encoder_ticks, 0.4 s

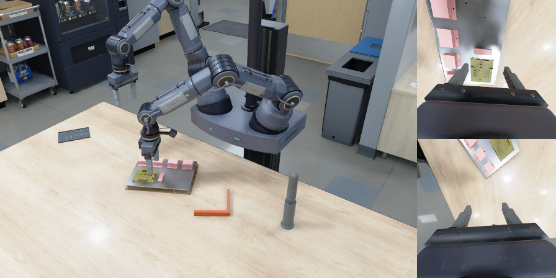R joints -8 12 -18 99 -17 67 90, 420 -321 293, 0 0 -100, 100 -6 0, 70. L joints -29 70 11 68 -33 58 -6, 500 -118 103, 2 0 -100, 87 49 2, 81. Torso joints 535. Base. Camera 1331 799 1007, -66 -51 -54, -60 80 -2
1955,2187,1842,3172,1851,2811,3077,70,1719,2840,2169,2823,1676,2712,1977,81,535,0,0,2048

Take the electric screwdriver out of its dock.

1955,2187,1841,3172,1851,2811,3076,70,1787,2682,2159,3021,1670,2660,1955,77,535,0,0,2048
